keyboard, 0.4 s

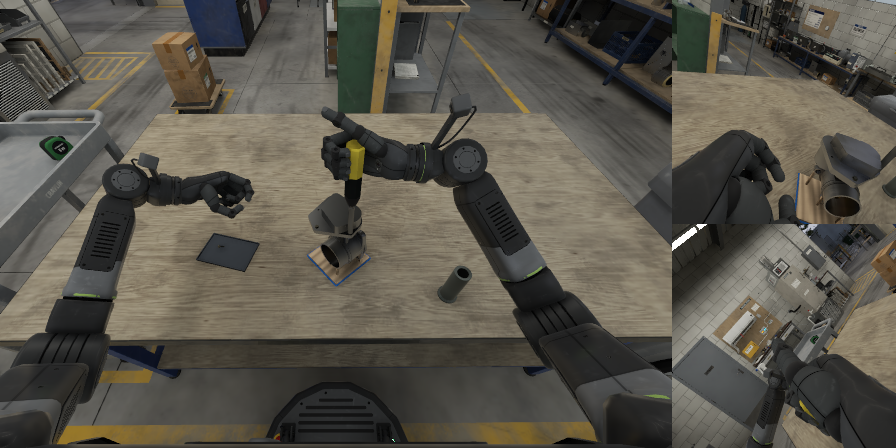R -21 266 329, -82 0 -57, -57 -4 82, 0, tips 66 95 80, 22 47 75, 5 43 75, -11 42 74, -29 44 74. L -197 450 414, 78 56 -29, -35 0 -94, 7, tips 18 -31 106, 18 -62 107, 6 -44 74, -10 -40 66, -21 -39 59. Base. Head 0 50. Camera 1412, 0 78 63, 100 0 0

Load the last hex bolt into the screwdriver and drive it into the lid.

-
